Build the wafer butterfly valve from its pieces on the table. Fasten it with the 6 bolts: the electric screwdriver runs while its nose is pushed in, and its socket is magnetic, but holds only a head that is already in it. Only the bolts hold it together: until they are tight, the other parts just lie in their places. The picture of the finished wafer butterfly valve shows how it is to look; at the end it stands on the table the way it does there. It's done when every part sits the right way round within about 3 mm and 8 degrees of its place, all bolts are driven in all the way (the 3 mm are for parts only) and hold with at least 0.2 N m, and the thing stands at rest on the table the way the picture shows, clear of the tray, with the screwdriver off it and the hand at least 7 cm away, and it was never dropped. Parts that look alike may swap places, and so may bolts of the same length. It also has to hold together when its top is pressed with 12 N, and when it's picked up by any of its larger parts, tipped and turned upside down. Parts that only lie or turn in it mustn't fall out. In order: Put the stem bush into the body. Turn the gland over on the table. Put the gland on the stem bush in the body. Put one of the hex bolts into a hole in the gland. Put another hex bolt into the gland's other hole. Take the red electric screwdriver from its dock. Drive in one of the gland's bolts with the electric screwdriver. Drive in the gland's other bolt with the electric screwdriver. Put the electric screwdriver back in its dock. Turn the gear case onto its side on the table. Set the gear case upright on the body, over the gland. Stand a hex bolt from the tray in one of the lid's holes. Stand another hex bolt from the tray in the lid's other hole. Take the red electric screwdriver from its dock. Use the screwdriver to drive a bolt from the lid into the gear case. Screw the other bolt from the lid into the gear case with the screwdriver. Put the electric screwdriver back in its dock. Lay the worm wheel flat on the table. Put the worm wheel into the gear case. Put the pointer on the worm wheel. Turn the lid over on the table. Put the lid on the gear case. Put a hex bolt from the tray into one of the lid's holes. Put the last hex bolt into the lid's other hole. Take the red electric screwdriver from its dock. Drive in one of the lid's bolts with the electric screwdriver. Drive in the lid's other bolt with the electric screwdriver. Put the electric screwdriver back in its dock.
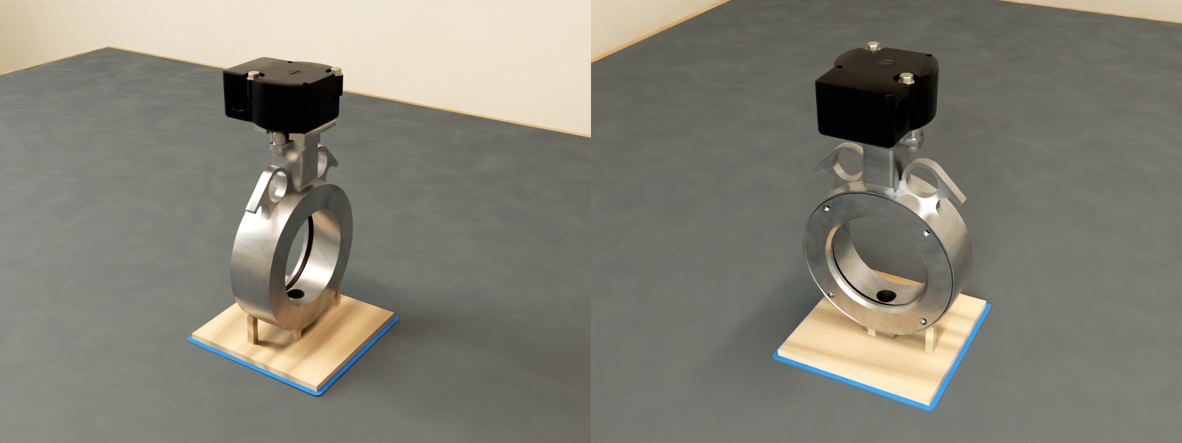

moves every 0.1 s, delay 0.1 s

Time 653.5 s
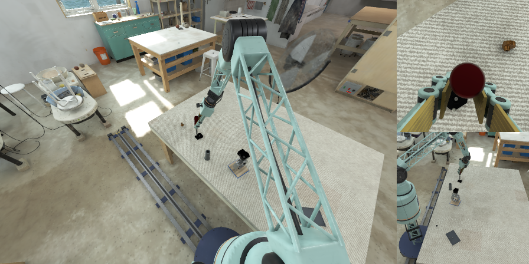C550 R494715453462592501501500600034e534541384 E512550

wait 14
R500500499
hold
R500500499
R500500500
R500501500
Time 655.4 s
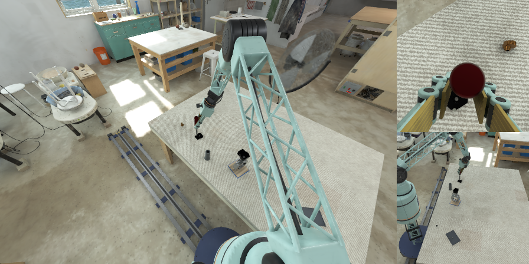C550 R494715452461592501501500600034e534541384 E512550

hold
R500500500
hold
hold
